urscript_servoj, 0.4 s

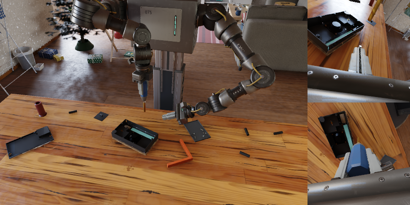R joints 105 -1 -109 119 -67 5 133, 380 -20 265, 0 -1 -100, -97 26 0, 34. L joints 50 47 -113 108 10 8 -129, 367 90 97, 15 -92 -37, -96 -22 15, 2. Torso joints 825. Base. Camera 1221 291 892, -75 -23 -62, -28 96 -2
servoj([1.8392, -0.0105, -1.8962, 2.0721, -1.1620, 0.0834, 2.3135]) # right
rq_move(176) # right
servoj([0.8716, 0.8261, -1.9662, 1.8770, 0.1718, 0.1462, -2.2578]) # left
rq_move(251) # left
set_torso([0.825])
set_base([0.000, 0.000, 0.0000])

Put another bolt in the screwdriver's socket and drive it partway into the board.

servoj([1.8407, -0.0103, -1.8949, 2.0724, -1.1625, 0.0855, 2.3140]) # right
rq_move(255) # right
servoj([0.7489, 0.6489, -1.9080, 1.7070, 0.3312, 0.2838, -2.4217]) # left
rq_move(255) # left
set_base([0.000, 0.000, 0.0003])
